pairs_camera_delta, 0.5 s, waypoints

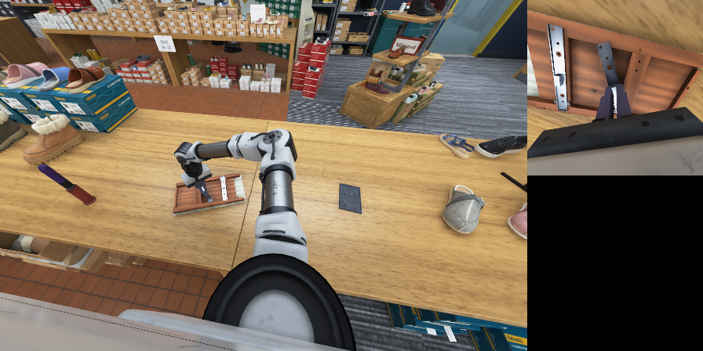R -280 62 812, 0 64 77, -79 47 -39, 7. Base. Head 9 50. Camera 705, 0 -64 -77

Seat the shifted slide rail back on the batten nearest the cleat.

position x=-2 y=-7 z=-8 rotation rx=+0.0 ry=+1.3 rz=+1.5 grip=-7 | base forward=+0 left=+0 turn_left=+0.0 | head pan=-0.9 tilt=-0.3
